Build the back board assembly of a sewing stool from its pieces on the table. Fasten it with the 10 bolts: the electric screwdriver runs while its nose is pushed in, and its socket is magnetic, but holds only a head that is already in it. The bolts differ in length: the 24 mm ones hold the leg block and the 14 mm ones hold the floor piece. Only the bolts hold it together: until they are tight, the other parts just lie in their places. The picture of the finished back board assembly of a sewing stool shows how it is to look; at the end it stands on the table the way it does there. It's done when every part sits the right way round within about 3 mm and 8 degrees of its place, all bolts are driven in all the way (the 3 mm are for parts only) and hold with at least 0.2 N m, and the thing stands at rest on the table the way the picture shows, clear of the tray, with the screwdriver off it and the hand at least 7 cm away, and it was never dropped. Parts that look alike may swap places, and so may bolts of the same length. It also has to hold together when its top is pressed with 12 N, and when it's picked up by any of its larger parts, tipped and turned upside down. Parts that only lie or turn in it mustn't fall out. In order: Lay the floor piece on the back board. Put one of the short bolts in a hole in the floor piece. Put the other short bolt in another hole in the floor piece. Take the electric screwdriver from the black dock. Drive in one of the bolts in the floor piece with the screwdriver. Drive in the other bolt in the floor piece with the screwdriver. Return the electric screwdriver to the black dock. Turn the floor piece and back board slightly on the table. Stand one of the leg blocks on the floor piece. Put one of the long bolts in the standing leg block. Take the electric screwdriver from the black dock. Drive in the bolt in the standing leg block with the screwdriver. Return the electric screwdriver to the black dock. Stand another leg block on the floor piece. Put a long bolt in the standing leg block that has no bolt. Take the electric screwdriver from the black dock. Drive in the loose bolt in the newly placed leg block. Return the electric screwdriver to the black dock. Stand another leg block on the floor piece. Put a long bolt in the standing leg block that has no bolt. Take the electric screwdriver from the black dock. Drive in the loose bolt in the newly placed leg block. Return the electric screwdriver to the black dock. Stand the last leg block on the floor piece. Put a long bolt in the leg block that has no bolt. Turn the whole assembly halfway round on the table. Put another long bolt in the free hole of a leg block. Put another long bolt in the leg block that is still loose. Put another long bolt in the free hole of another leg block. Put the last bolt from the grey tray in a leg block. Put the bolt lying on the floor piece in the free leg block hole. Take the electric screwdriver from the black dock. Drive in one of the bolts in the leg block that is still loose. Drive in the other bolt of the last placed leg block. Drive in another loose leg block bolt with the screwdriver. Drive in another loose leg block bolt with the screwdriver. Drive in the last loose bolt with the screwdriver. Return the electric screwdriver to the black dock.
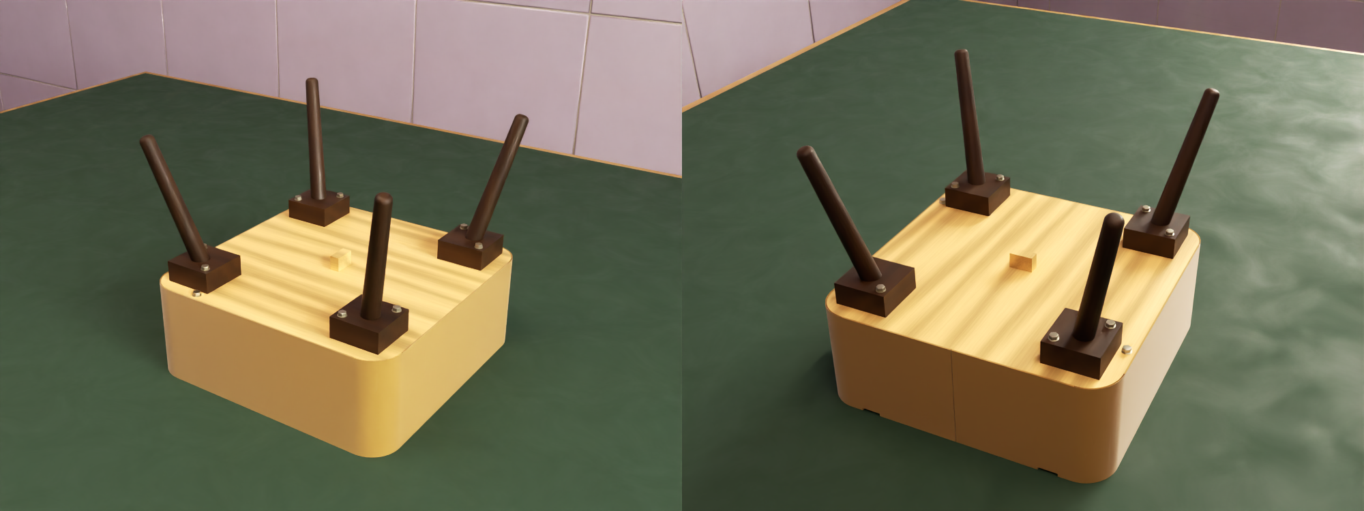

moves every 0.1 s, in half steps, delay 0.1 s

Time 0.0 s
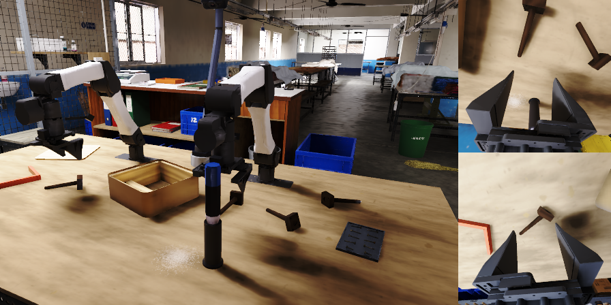C517 R366587510502600502592499460075 L502589451500600502592501461075

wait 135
R496500501
R486500507497500499500
R472500516497498497494
R448502533494494496500
R429502546494492496495
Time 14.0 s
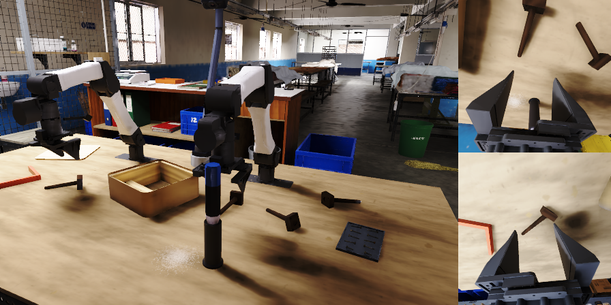C517 R363588512503600502592498461069 L502589451500600502592501461075

R421500553492492494500
R423500557492490494495
R423502565490490495500
R422504572488490496495
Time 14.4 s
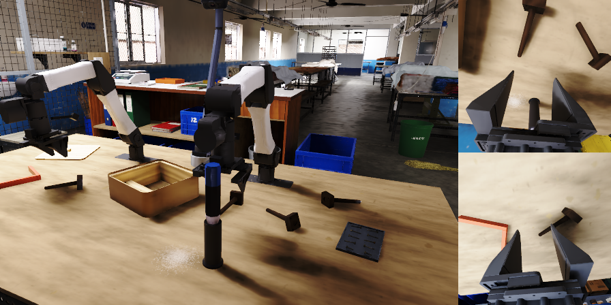C517 R348589522507600499594493466059 L502589451500600502592501460075

R424504578488490496500
R428504583489488498494
R433504587487488498500
R436504590485488501495
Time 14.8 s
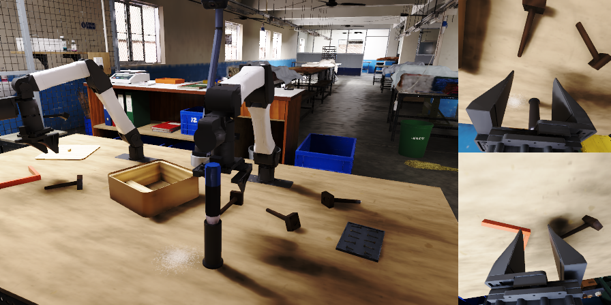C517 R332592539510599493596489475048 L502589451500600502592501460075

R440506589485490501500
R448506588486490503495
R456506592486490503500
R463506598485490505496
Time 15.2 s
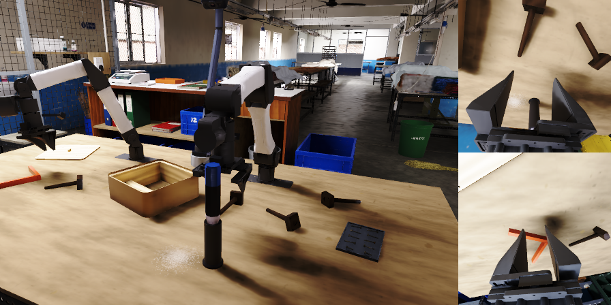C517 R321594556510599487598487482038 L502589451500600502592501460075

R466508603486490507500
R472510607484490510500
R477508608484490510500
R482508612485490512500
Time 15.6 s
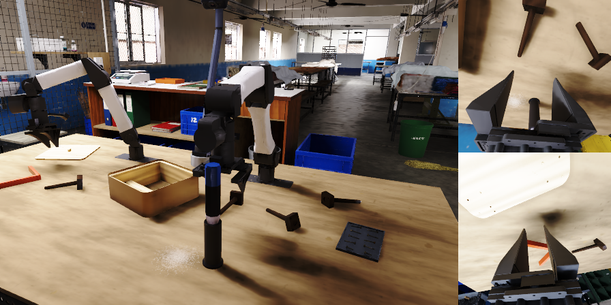C517 R316596574508598480599490489034 L502589451500600502592501461075

R487504613486488515500
R495502606488490515500
R500504596491490516500
R503512582490492514500
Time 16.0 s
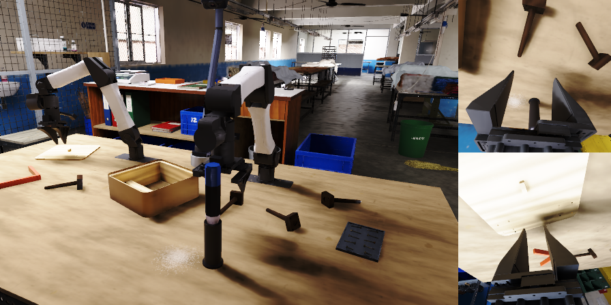C517 R313598594503596473600496496034 L502589451500600502592501461075

R507526561493494511500
R506534542494496506500
R504530524
R501522508
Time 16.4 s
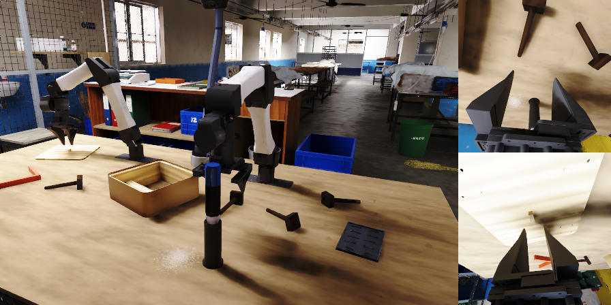C517 R314603606499595470600501500034 L502589451500600502592501461075

R503518501
hold
hold
hold
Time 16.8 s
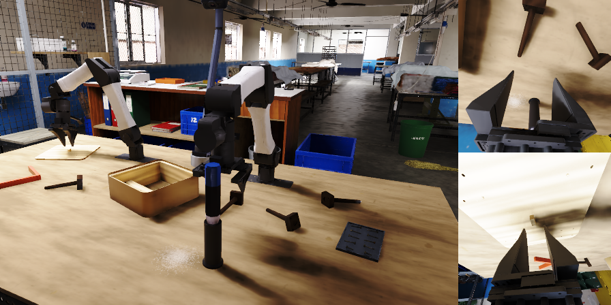C517 R314604606498595470600502500034 L502589451500600502592501461075

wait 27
R502508499498500501500
R500504500499500503500
R499504503498500505500
R499506504498498507500
R501512504
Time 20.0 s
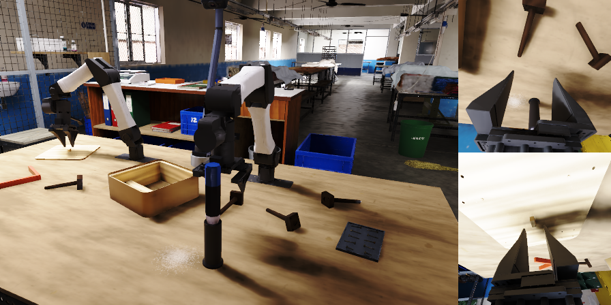C517 R314606607497595470600504500034 L502589451500600502592501461075

R501520504499498503500
R501520502
R501520502498500501500
R502518499
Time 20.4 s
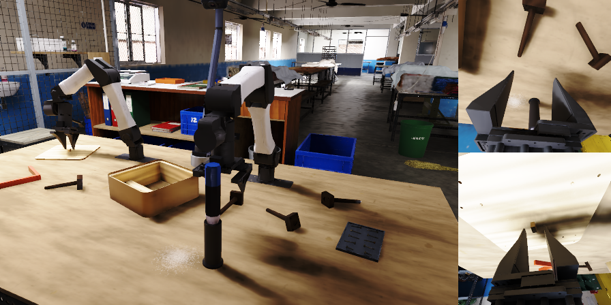C517 R314608607495595470600505501034 L502589451500600502592501461075

R502516499
R504516499
hold
hold
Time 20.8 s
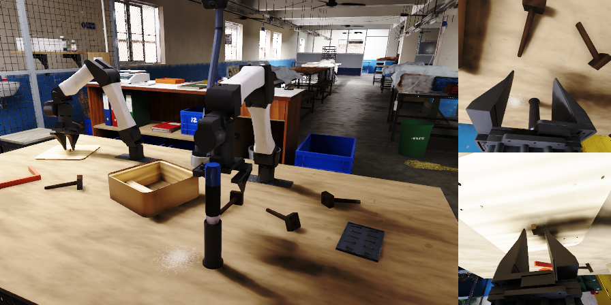C517 R314609607495595470600505501034 L502589451500600502592501461075

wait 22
R502510499497500499466
hold
hold
hold
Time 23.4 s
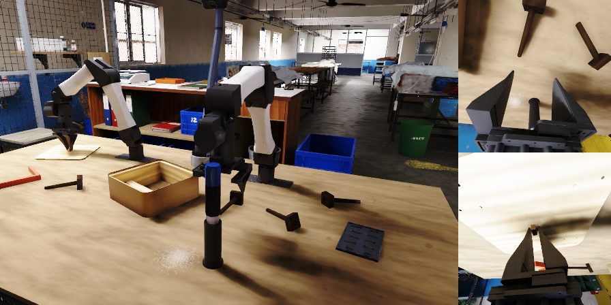C517 R314609608495595470600506501007 L502589451500600502592501461075

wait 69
R506508498 L501500502
R500494500498500501500 L502492512
R496474499499500504500 L506484523
R494454496499498504500 L511472543499500503500
R495434491500498506500 L512462557495500504500
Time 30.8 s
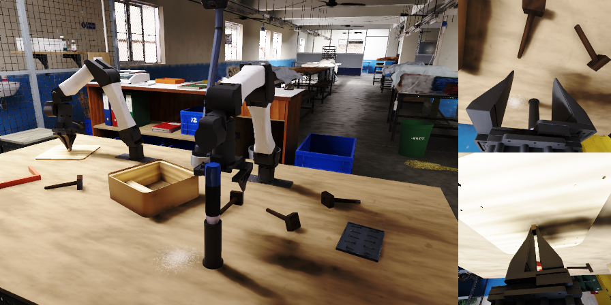C517 R314609607496595470600505501007 L502588453500600502592501460075

R493416487503496508500 L506460564488500508500
R496408476505494509500 L495468559481500513500
R494416453505490507500 L481482555476502517500
R492432431504488505500 L471492549473502520500
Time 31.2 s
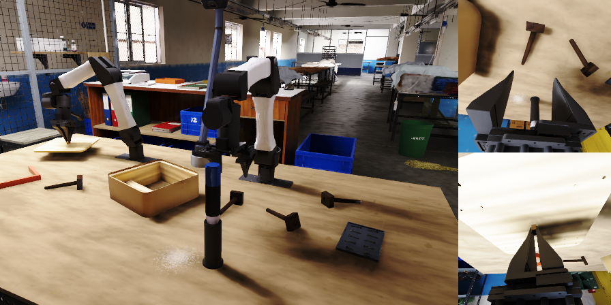C517 R315596603497596471600505505007 L503581465493599492591503459075

R486456414503488501500 L460502542470502523500
R485472403504488501500 L453508536470502528500
R484478395504486501500 L448516527470502530500
R488480390504486501500 L446524515475504530500
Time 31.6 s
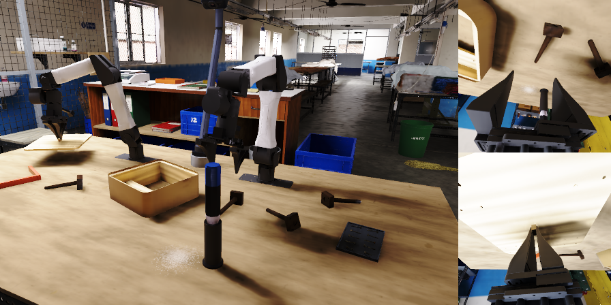C517 R313592585500596472599504513007 L495582471477594473590509457075

R495482385502486499500 L447530506477504530500
R504482386502486499500 L450532503480504526500
R511482388504486501500 L462524505486504520500
R518482388504486501500 L472516506490502514500
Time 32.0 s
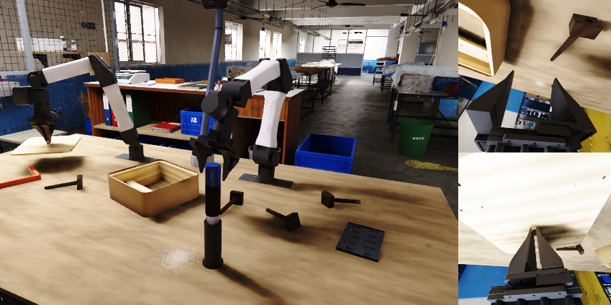C517 R313590566503596473598503521007 L487587471464585462587516453075

R526482389503486501500 L485508505
R532484393501488502500
R539484395501488502500
R541482394501488502500
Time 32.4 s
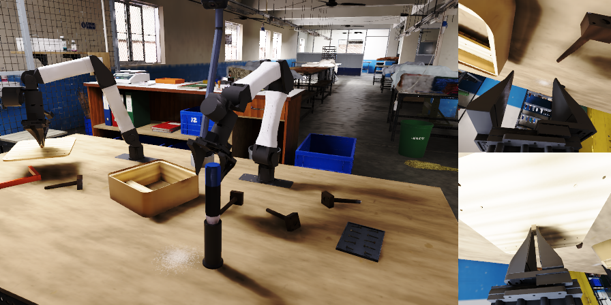C517 R319588546505597475595503530007 L485589471460583460586518452075

R548480396501486504500
R554480400501486504500
R562482404501488502500
R565484407501488502500
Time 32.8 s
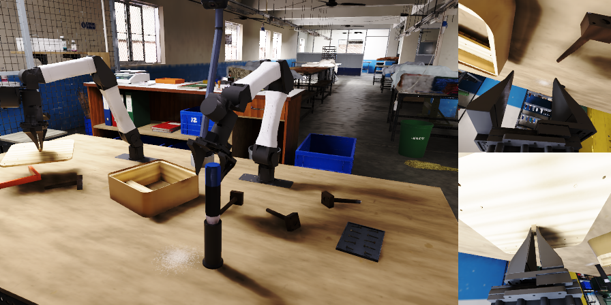C517 R329585527507597476592503539007 L485589471460583460586518452075

R569484414499488503500
R572482422499488503500
R577482424499490503500
R582482426499490503500
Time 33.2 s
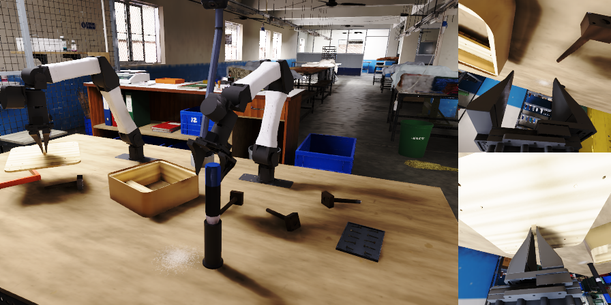C517 R343584511509597476589504546007 L485589471460583460586518452075

R592482429498488501500
R596482434498488501500
R599482439498488501500
R603484442498488501500
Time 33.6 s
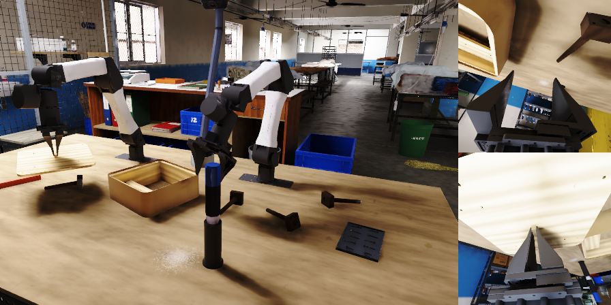C517 R363581498511596476585503553007 L485589471460583460586518452075

R605484450498488501500
R607484456496488501500
R608482464496490501500
R609482468496490499500
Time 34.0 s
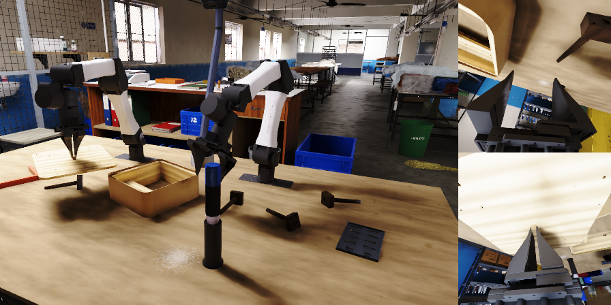C517 R383580490514596476580503560007 L485589471460583460586518452075

R611484473496490499500
R612484480496488499500
R614484487496488499500
R616484491495488498500
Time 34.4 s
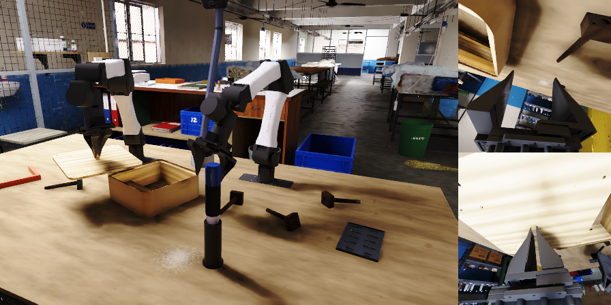C517 R401578487517596476576503565007 L485589472460583460586518452075

R616486499497490497500
R616486504497490497500
R615488506495490498500
R606490507492490496500
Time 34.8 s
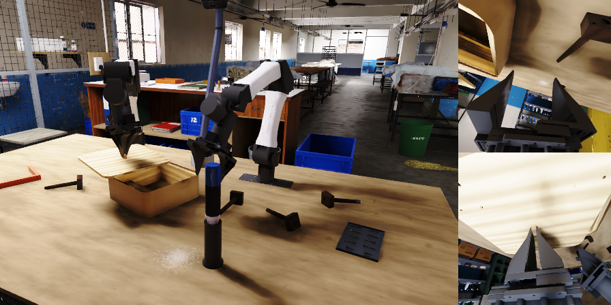C517 R426577488521595477571501571007 L485589472460583460586518452075

R595496511492490496500
R581504514492492494500
R560520513494494496500
R537528508496494495500
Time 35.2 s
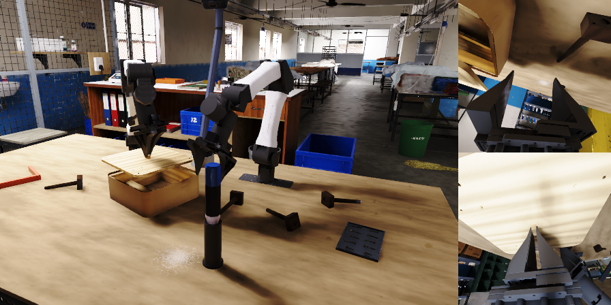C517 R440579490525594477567501574007 L485589472460583460586518452075

R520518503
R512508498
R506498498
R504492499
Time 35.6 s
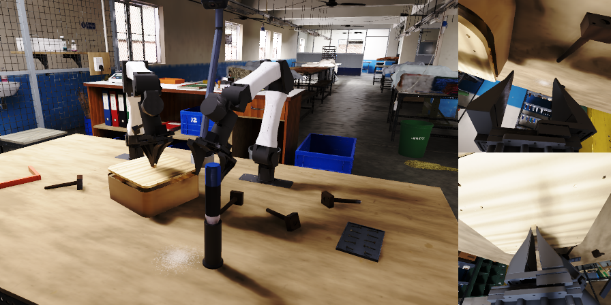C517 R443586492525594479565500576007 L485589472460583460586518452075

hold
hold
hold
R505478496
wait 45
R504484494494500500500
R501488491495500504500
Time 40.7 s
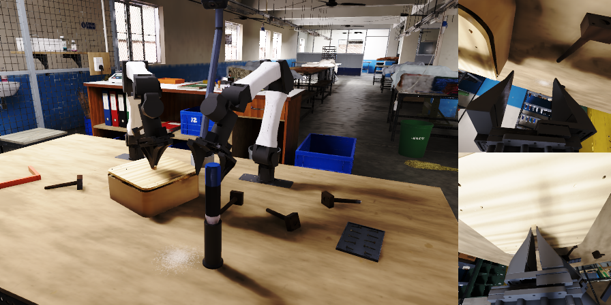C517 R443587492525594479565500576007 L485589472460583460586518452075

R497486491494500508500
R496486489494502508500
R499494490494502506500
R501504491498500505500
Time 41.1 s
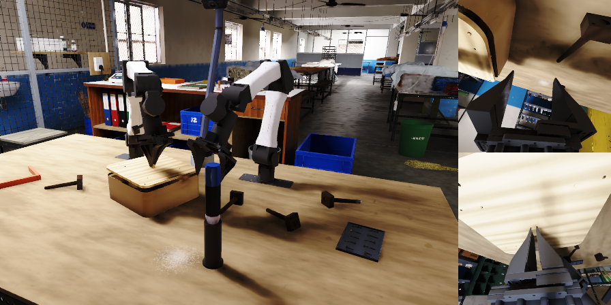C517 R442586491521595477565504575007 L485589472460583460586518452075

R502506493497500503500
R502502493496500499500
R504502494496500499500
R503506497498500501500
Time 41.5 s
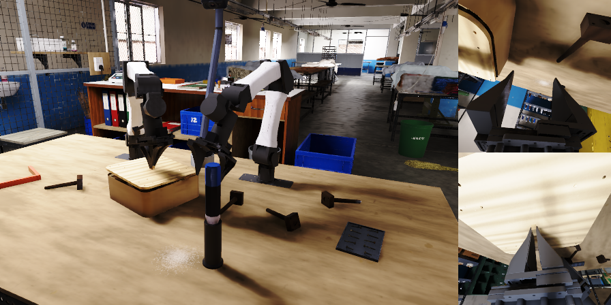C517 R442587491520595477566505575007 L485589472460583460586518452075

R507500495
R511496494497500499500
R515494495
R517494494497500497500
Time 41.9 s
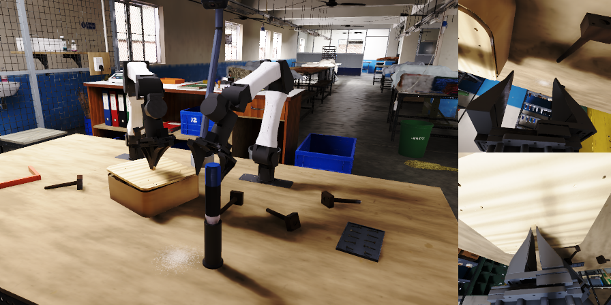C517 R443588491520595477565505576007 L485589472460583460586518452075

R519492493
R521490493494498496500
R518486491493498492500
R514484493492500490500
R514484493493498487500
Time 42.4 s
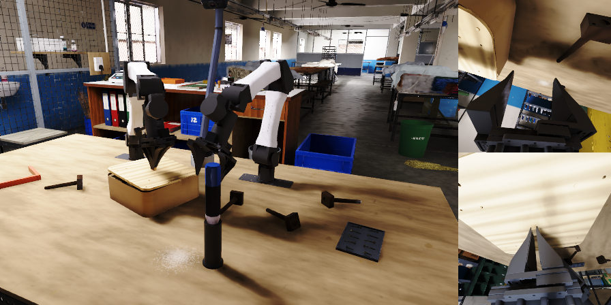C517 R443588491520595477566504575007 L485589472460583460586518452075

R514486493
hold
R514484493492498488500
R514484493
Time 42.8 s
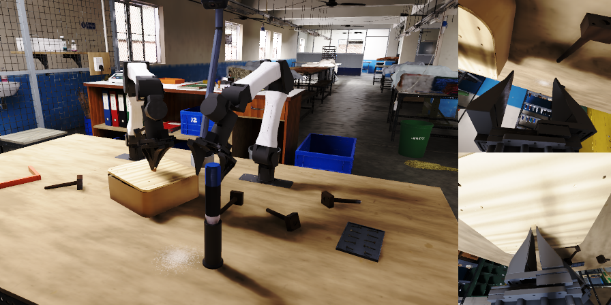C517 R443589491521595477566503575007 L485589472460583460586518452075

R517484494493496487500
R514484493493496487500
R517484494
hold
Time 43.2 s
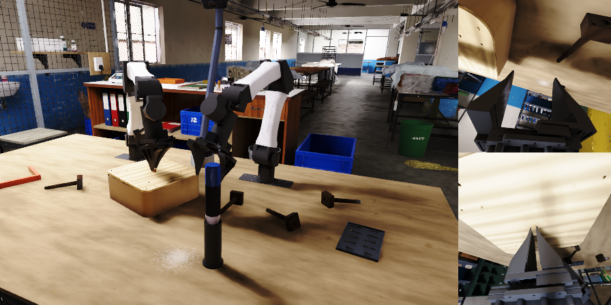C517 R443589491523595477566502575007 L485589472460583460586518452075

R514482493493498487500
R514484493
R519484493492496488500
R516482492492496488500
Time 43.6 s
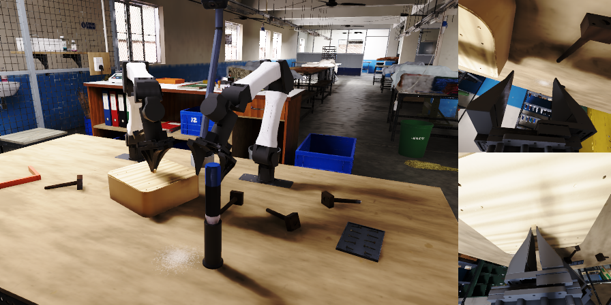C517 R443590491524595478566501575007 L485589472460583460586518452075

R514482493
R517484494493496487500
R515486495
R516486497494496489500
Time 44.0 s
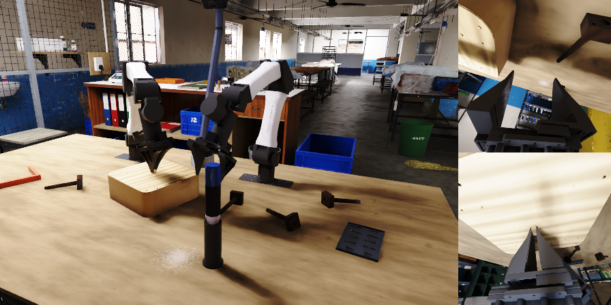C517 R442591491525594478566500575007 L485589472460583460586518452075

R514488497
R510490499497498492500
R508492499498498494500
R504492501
R502492499497498497500
hold
hold
hold
R502492499
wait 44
R502492499499498496514
R502492499499498496513
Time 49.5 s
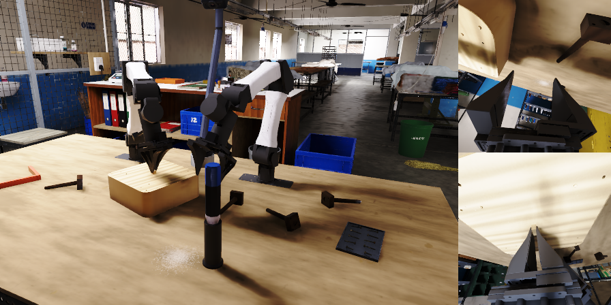C517 R442591491525594477566500575007 L485589472460583460586518452075

hold
hold
hold
hold
hold
hold
R499490498497500497500
hold
hold
hold
R500492500
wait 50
L498498501499500503497
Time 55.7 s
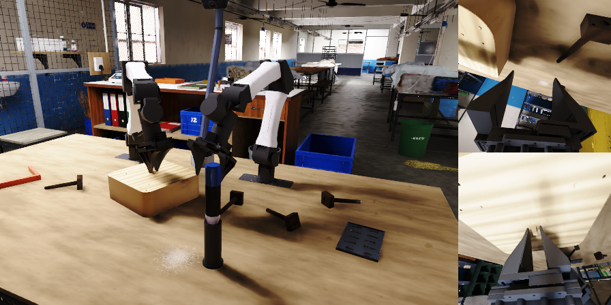C517 R442591491526594477566500575020 L485589472460583460586518452075

R502488499 L504500492501496502500
R502484499 L514500478502490499493
R499480498499500498500 L527498456503482497500
R501476497 L534494435502474495492
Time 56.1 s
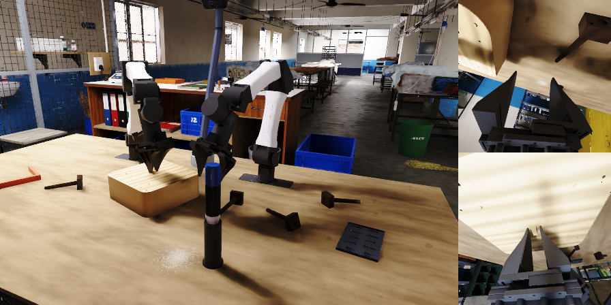C517 R442591491526594478566500575020 L486589470462583459588518455065

R502474495499500498500 L543490423502468495500
R501480496 L554492417504466494491
R501484497 L566494415505462496500
R500490500 L575496412507460495491
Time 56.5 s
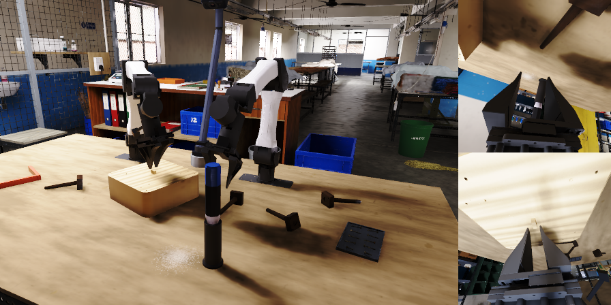C517 R442587491526594477566500575020 L495589456473585455595515473048

L583500416506460494500
L589504422506462494492
L592508429507462495500
L593508433507462495493
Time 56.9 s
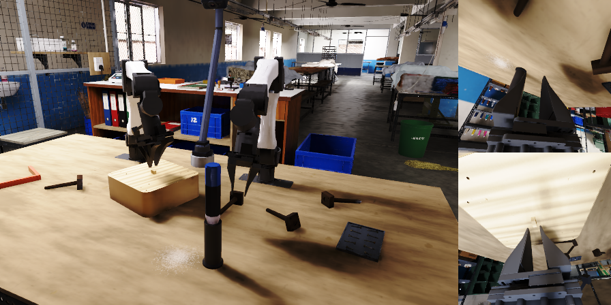C517 R442586491526594477566500575020 L510589441487587453599513497031

L593510439507464495500
L596514447507466495492
L602516453508466497500
L606516458508466497496
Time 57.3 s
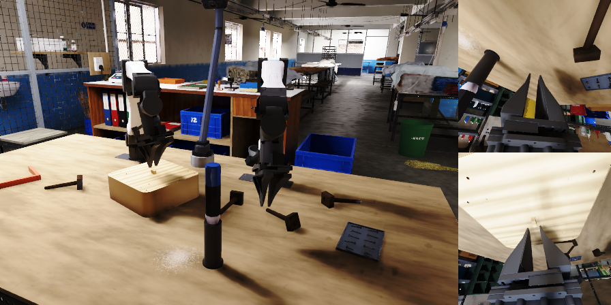C517 R442586491526594477566500575020 L529591429501589455597510521016

L612518463508464497500
L614518468509464495500
L615520476509466497500
L611522484508468497500
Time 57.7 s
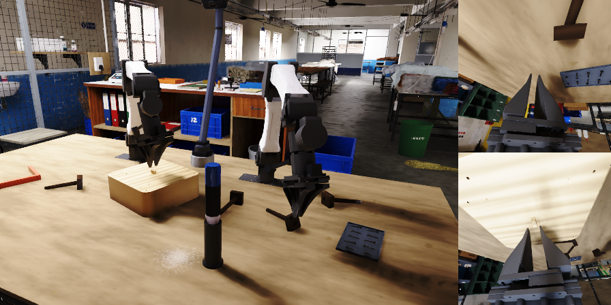C517 R442586491526594477566500575020 L550594423511591461591506541012

L607522492508468497500
L606522499508470499500
L609524502508470499500
L613526507508468499500
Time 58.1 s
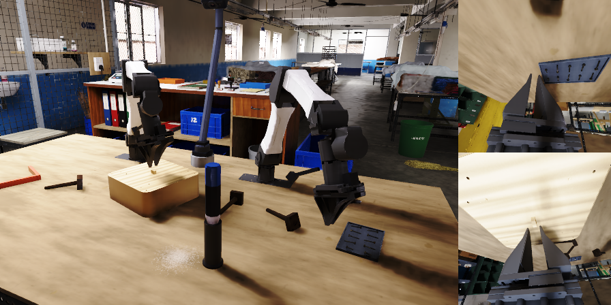C517 R442586491526594477566500575020 L566597422518592466583504555012

L608528513508468499500
L602528517508470499500
L583524517506476500500
L560518513504482499500
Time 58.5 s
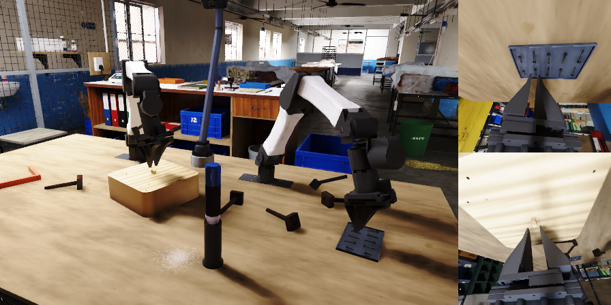C517 R442586491526594477566500575020 L585602424524593474572501570012

L535512509
hold
L511506500502496499500
hold
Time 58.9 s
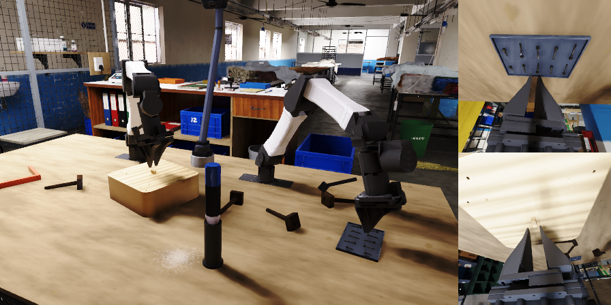C517 R442586491526594477566500575020 L591603426525594476568501573012

hold
hold
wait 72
L499500496500498500504
L483490489496500495500
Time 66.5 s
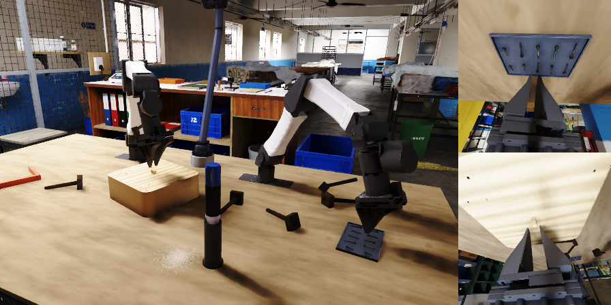C517 R442586491526594477566500575020 L590603425525594475568501573014

L470482481493502492500
L449476471489504487500
L440476468486506486500
L439488466484506484500
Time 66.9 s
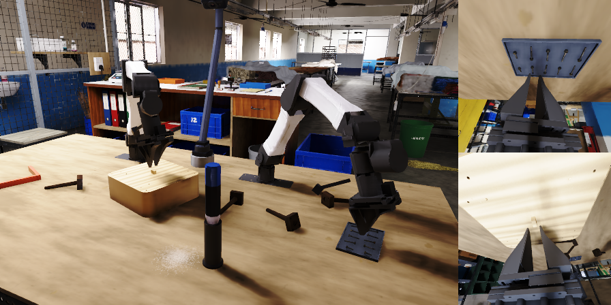C517 R442586491526594477566500575020 L584602422529592472570500572016

L450506473485504488500
L467532486
L483540495496500495500
L491528499
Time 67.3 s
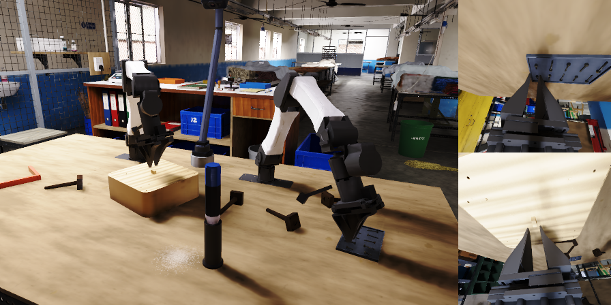C517 R442586491526594477566500575020 L576606418533588465572500569016

L497514499
hold
L497508503502498499500
hold
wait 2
